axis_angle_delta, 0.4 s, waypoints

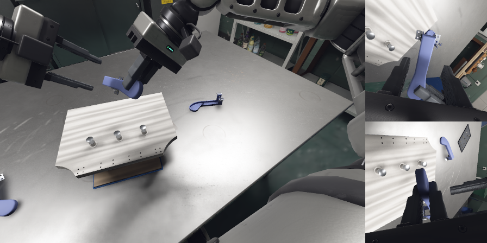R 412 -79 1011, 7 71 -70, -12 70 71, 10. L 470 -9 1027, 12 -70 -71, 43 -61 67, 48. Base. Head -28 48. Camera 110 -37 1213, 59 -31 -74, -47 -88 0

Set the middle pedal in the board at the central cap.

right position: 0.0 0.0 0.0; rotation: 0.59 -0.81 0.00 0.2; gripper: 0.0
left position: 0.8 -3.4 -3.8; rotation: -0.53 0.85 -0.01 0.9
base: 0.0 0.0 0.0
head: 0.1 0.0
